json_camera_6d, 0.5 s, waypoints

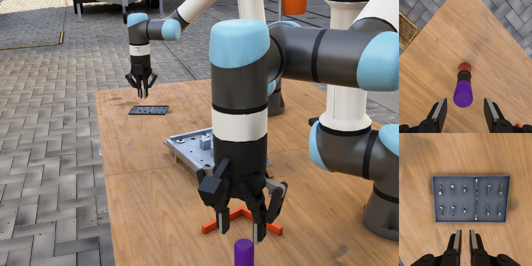R -221 -161 1841, 3 93 38, 99 2 -12, 11. L 62 136 708, 4 92 38, -85 -16 50, 50. Camera 1393, -4 -93 -38
{"right": {"position": [-0.221, -0.161, 1.841], "rotation": [0.113, -0.379, 0.918, 0.993, 0.017, -0.116], "gripper": 0.011}, "left": {"position": [0.062, 0.136, 0.708], "rotation": [-0.520, 0.345, -0.781, -0.853, -0.165, 0.495], "gripper": 0.050}}

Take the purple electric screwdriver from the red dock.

{"right": {"position": [-0.239, -0.132, 1.862], "rotation": [0.194, -0.377, 0.906, 0.981, 0.069, -0.181], "gripper": 0.010}, "left": {"position": [0.068, 0.154, 0.717], "rotation": [-0.520, 0.345, -0.781, -0.853, -0.164, 0.495], "gripper": 0.050}}
